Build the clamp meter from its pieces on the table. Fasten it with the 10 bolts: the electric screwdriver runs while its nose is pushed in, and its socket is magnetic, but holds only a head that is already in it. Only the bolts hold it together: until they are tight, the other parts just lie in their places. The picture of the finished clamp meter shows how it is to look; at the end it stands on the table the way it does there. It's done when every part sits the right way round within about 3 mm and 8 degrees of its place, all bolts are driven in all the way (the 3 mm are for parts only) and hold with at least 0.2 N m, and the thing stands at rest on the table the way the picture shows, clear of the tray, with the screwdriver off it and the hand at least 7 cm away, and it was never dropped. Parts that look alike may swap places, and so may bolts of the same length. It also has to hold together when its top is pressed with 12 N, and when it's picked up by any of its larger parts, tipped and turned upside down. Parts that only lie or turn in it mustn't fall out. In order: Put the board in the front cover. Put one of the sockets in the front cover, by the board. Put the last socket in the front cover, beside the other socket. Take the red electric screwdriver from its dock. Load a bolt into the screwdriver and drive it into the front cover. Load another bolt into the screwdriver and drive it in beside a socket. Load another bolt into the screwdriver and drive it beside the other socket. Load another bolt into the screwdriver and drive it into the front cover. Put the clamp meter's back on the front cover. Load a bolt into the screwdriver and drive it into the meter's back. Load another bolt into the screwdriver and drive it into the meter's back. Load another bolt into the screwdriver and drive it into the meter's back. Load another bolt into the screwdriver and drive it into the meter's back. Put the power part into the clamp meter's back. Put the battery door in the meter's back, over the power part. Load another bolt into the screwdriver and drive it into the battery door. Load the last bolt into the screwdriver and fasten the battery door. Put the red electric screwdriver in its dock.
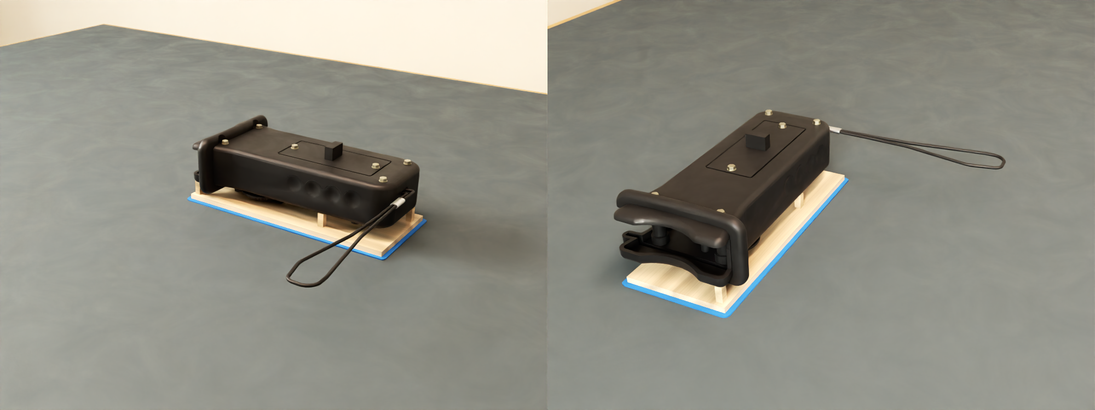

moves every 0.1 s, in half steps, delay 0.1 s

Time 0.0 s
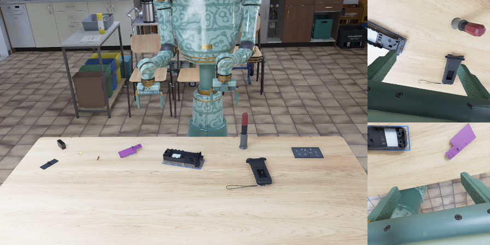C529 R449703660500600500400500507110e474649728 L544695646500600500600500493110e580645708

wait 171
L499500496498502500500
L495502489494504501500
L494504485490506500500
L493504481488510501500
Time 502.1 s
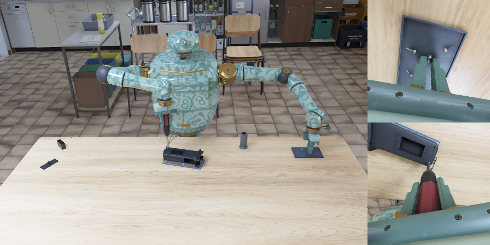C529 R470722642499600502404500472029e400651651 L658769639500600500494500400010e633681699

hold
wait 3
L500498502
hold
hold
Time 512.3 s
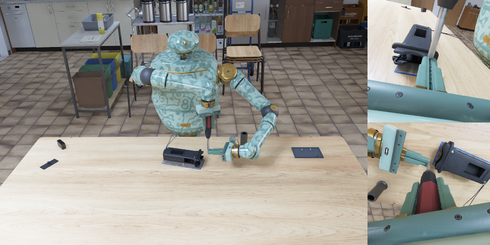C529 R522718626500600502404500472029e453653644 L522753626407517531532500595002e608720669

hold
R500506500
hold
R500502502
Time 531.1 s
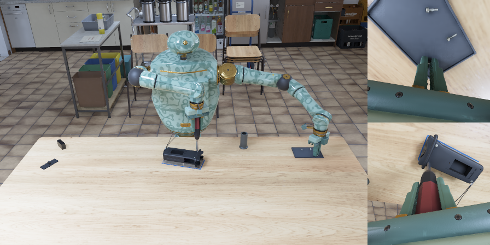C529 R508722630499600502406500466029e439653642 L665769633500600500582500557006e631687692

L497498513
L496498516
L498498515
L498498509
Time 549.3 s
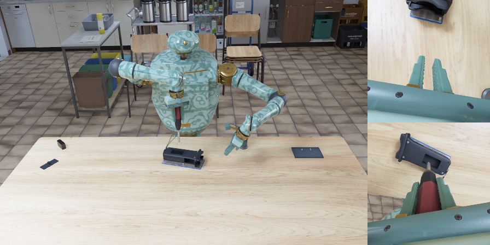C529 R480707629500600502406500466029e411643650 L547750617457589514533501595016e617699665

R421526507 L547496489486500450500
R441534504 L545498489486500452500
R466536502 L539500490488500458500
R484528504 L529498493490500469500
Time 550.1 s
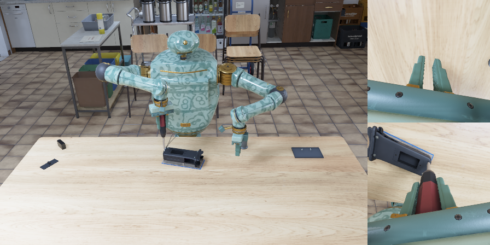C529 R466717631499600502406500466029e399649653 L559749613500600500533500595016e615692660

hold
hold
hold
hold
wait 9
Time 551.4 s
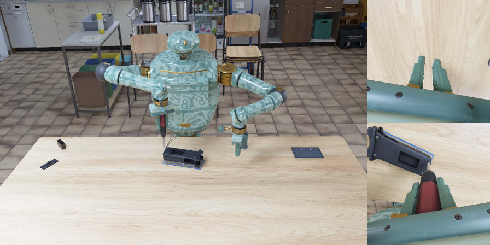C529 R466717631499600502406500466029e399649653 L559749613500600500533500594016e615692659

hold
hold
hold
hold
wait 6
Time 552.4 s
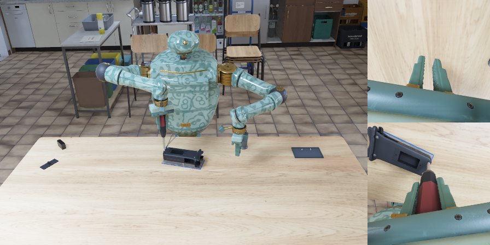C529 R466717631499600502406500466029e399649653 L559749613500600500533500594016e615692659

hold
R500498502
R500502502
R500504502
R500504502
R499506502
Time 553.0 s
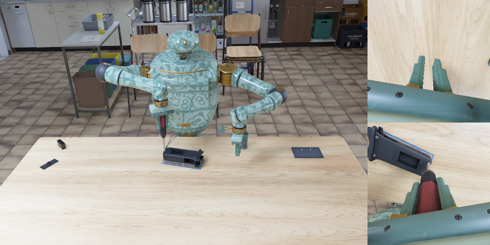C529 R466718631499600502406500466029e399649652 L559749613500600500533500594016e615692659

R499508502
R499506502
R500504500
R500504500
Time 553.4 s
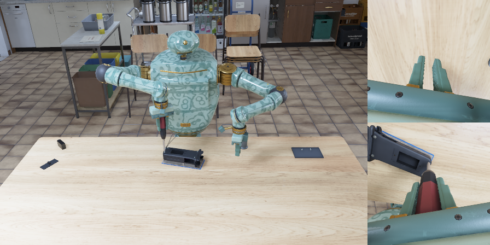C529 R466720631499600502406500466029e399650652 L559749613500600500533500594016e615692659

R500504500
R500498500
R500496500
hold
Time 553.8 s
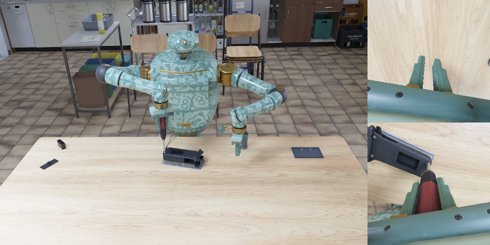C529 R466720631499600502406500466029e399650652 L559749613500600500533500594016e615692659

hold
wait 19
R501498504
R503498505
R503500505
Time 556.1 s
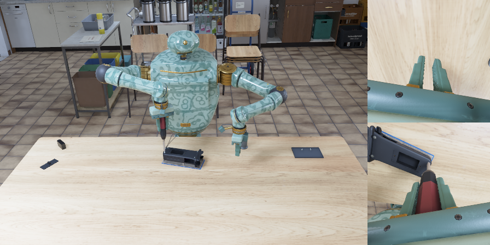C529 R466720631499600502406500466029e399650652 L559749613500600500533500594016e615692659

hold
R499498504
R497498503
hold
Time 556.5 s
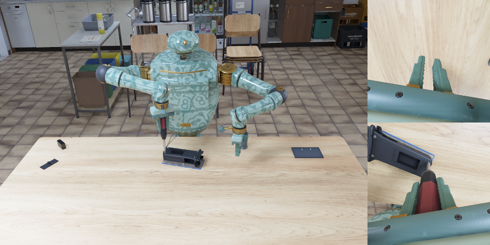C529 R466721631499600501406500466029e399650652 L559749613500600500533500594016e615692659

R496498501502500500500
R498496500
R502498500
R504498499
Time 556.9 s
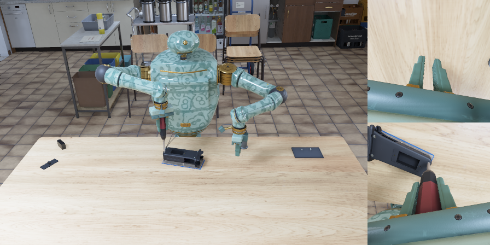C529 R466721631500600502406500466029e399651652 L559749613500600500533500594016e615692659

R504498501
R505498503
R503498503
R500498502
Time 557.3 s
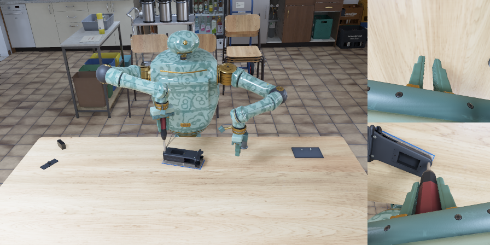C529 R466721631499600502406499466029e400651651 L559749613500600500533500594016e615692659

R499500502
R499502502
R499502502
R500502502
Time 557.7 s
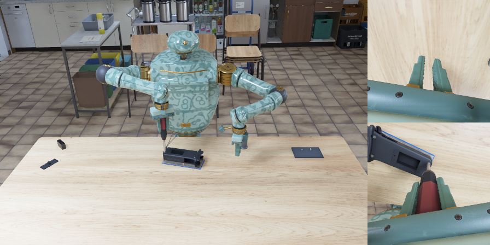C529 R466721631499600502406500466029e399651651 L559749613500600500533500594016e615692659

R501502504
R501502504
hold
hold
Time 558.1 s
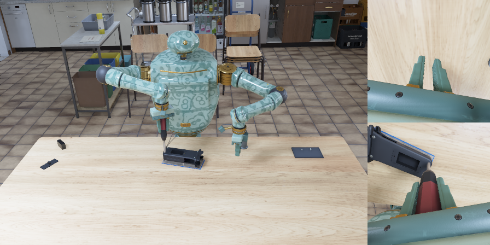C529 R466722631499600501406499466029e399651651 L559749613500600500533500594016e615692659

R500498502
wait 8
R500502502
R500504502
hold
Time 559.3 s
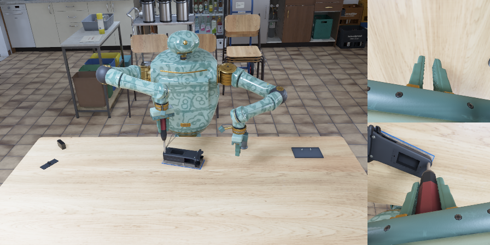C529 R466722631499600502406499466029e400651651 L559749613500600500533500594016e615692659

hold
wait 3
R500506502
hold
hold
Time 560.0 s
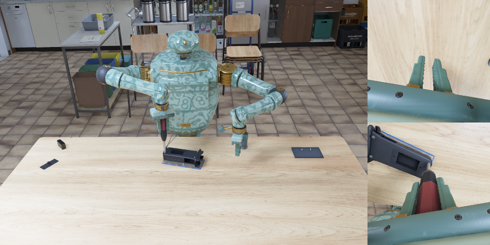C529 R466723631499600502406499466029e400652651 L559749613500600500533500594016e615692659

R501506504
R501506504501500498500
hold
hold
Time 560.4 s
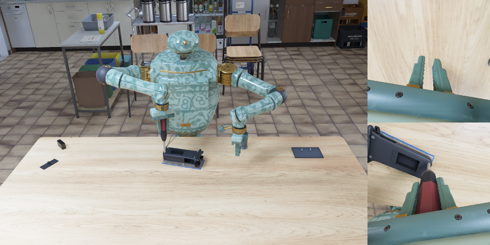C529 R466723631499600501406499466029e400652651 L559749613500600500533500594016e615692659

R500506502
hold
hold
hold
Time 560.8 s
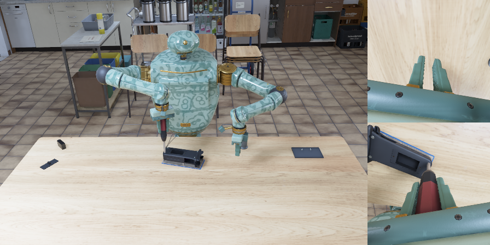C529 R466723631499600501406499466029e400652651 L559749613500600500533500594016e615692659

R501506504
hold
R500506502
R500506502
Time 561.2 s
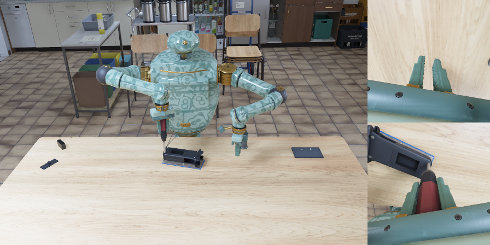C529 R466723631499600501406499466029e400652651 L559749613500600500533500594016e615692659

hold
hold
R500506502
hold
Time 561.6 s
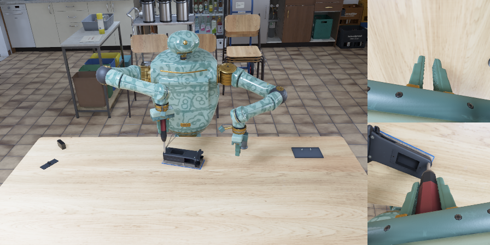C529 R466724631499600501406499466029e399652651 L559749613500600500533500594016e615692659

R500506502
R501506504
hold
R500506502
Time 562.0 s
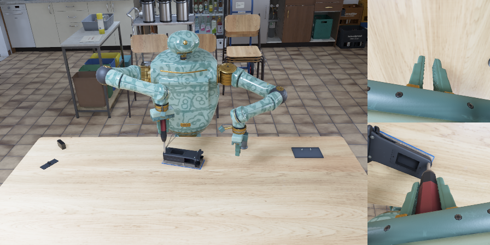C529 R466724631499600501406499466029e399652651 L559749613500600500533500594016e615692659

R500506502
hold
hold
hold
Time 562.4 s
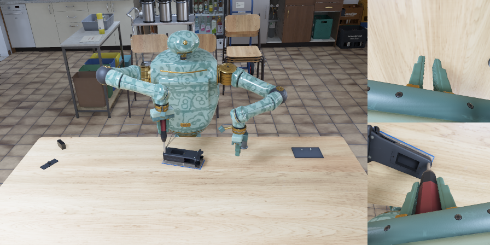C529 R466724631499600501406499466029e399652651 L559749613500600500533500594016e615692659

R500506502
hold
hold
R501506504
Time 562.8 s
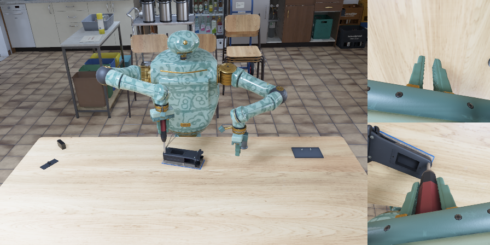C529 R466724631499600501406499466029e399652651 L559749613500600500533500594016e615692659

hold
hold
R500506502
hold
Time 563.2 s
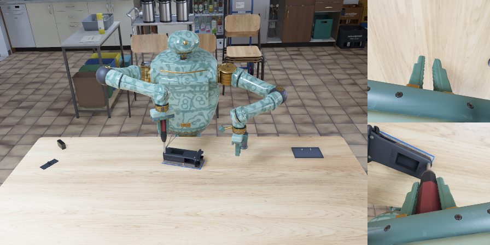C529 R466724631499600501406499466029e399652651 L559749613500600500533500594016e615692659

hold
hold
hold
R501506504
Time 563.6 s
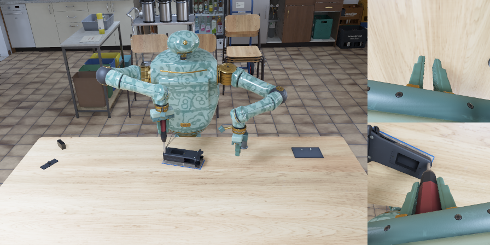C529 R466724631499600501406499466029e399652651 L559749613500600500533500594016e615692659

hold
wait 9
R500502502503496497500
R500496502503492497500
R500494502502492500500
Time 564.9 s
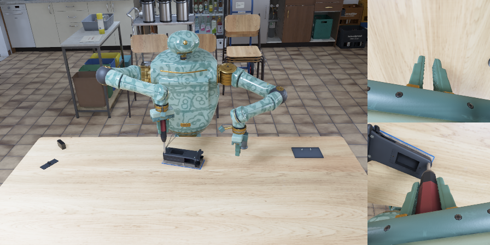C529 R466724631499600501407500463029e399652651 L559749613500600500533500594016e615692659

R503494503502494500500
R503490503
R503486503
hold
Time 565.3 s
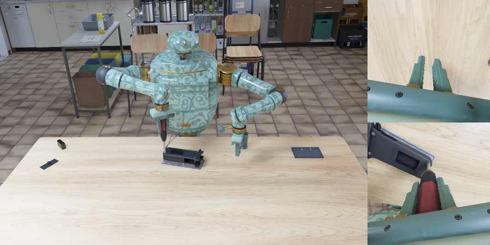C529 R466722631499600502408500461029e400651651 L559749613500600500533500594016e615692659

R500494500
hold
hold
hold
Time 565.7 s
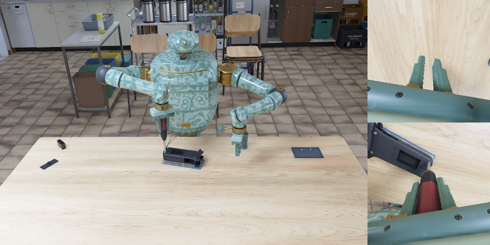C529 R466722631499600502408500461029e399651651 L559749613500600500533500594016e615692659

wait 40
R499492502
R499488502
R500474502
R500458502
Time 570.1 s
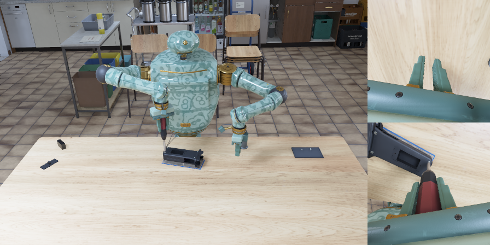C529 R466720631499600502408500461029e399650652 L559749613500600500533500594016e615692659

R500450502
R500448502
R500462500
R502478500
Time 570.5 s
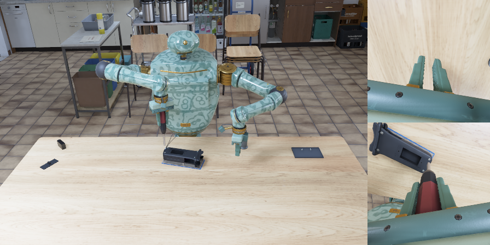C529 R466710631499600502408500461029e399645654 L559749613500600500533500594016e615692659

R500490500
hold
hold
hold
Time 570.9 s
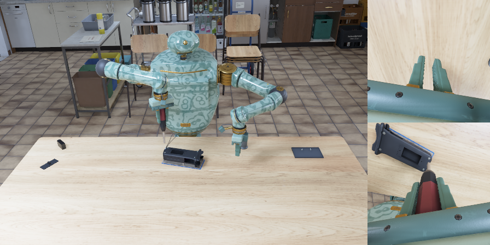C529 R466709631499600502408500461029e399645655 L559749613500600500533500594016e615692659

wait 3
B501498498
B503493493
B505486487
B507479481
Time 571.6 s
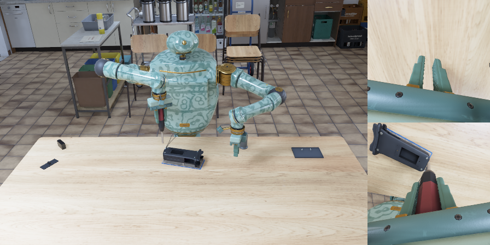C529 R461709631499600502407500463029e394645656 L553749611499600500535500594016e610692656

B510473475
B512467469
B513461464
B515455459
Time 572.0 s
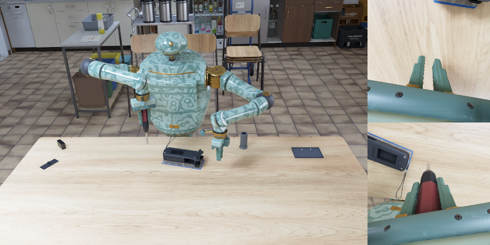C529 R441709630499600502405500470029e379645659 L531749603499600500542500591016e594692646

B516451454
B518447451
B519442447
B519439444
